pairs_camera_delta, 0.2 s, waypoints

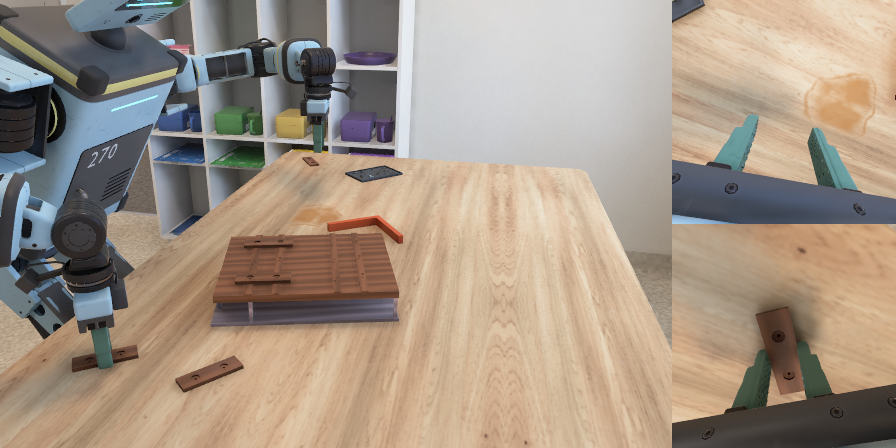R -355 198 881, 1 93 38, -38 -35 86, 29. L -44 -206 1496, 0 93 38, -7 38 -92, 54. Base. Camera 1286, -1 -93 -38

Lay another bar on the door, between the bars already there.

R: position x=+1 y=-17 z=-6 rotation rx=+0.0 ry=-0.5 rz=-0.2 grip=-29 | L: position x=+0 y=+0 z=+0 rotation rx=-0.2 ry=+0.0 rz=+0.1
